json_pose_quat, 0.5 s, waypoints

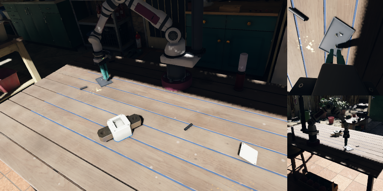R 149 -399 41, 0 0 -100, -100 3 0, 9. Camera 872 454 650, -63 -51 -59, -54 83 -14
{"arm": {"position": [0.149, -0.399, 0.041], "rotation": [0.000, -0.695, 0.719, 0.003], "gripper": 0.009}}

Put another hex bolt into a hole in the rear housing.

{"arm": {"position": [0.148, -0.401, 0.016], "rotation": [0.000, -0.701, 0.713, 0.003], "gripper": 0.010}}
